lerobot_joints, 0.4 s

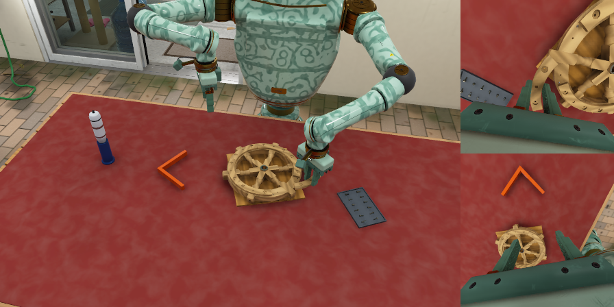R joints 104 49 -90 117 -121 112 -84, 436 -200 258, 1 1 -100, -90 -43 -2, 72. L joints 85 29 -97 82 -126 91 -14, 531 163 75, -2 1 -100, -66 -75 0, 22. Torso joints 309. Base. Camera 1426 114 985, -71 -17 -68, -23 97 -1
{"right_j1.pos": 104.2, "right_j2.pos": 49.0, "right_j3.pos": -89.8, "right_j4.pos": 116.7, "right_j5.pos": -121.2, "right_j6.pos": 112.0, "right_j7.pos": -84.3, "right_grip.pos": 65, "left_j1.pos": 85.3, "left_j2.pos": 29.4, "left_j3.pos": -97.0, "left_j4.pos": 81.9, "left_j5.pos": -126.3, "left_j6.pos": 90.8, "left_j7.pos": -14.1, "left_grip.pos": 20, "t1.pos": 309.1, "forward.pos": 0.0, "left.pos": 0.0, "turn_left.pos": 0.0}

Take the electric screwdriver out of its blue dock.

{"right_j1.pos": 108.3, "right_j2.pos": 58.8, "right_j3.pos": -91.8, "right_j4.pos": 110.7, "right_j5.pos": -121.1, "right_j6.pos": 115.6, "right_j7.pos": -90.4, "right_grip.pos": 66, "left_j1.pos": 84.5, "left_j2.pos": 18.1, "left_j3.pos": -96.4, "left_j4.pos": 71.4, "left_j5.pos": -126.6, "left_j6.pos": 91.0, "left_j7.pos": -10.7, "left_grip.pos": 0, "t1.pos": 309.0, "forward.pos": 0.0, "left.pos": 0.0, "turn_left.pos": 0.0}
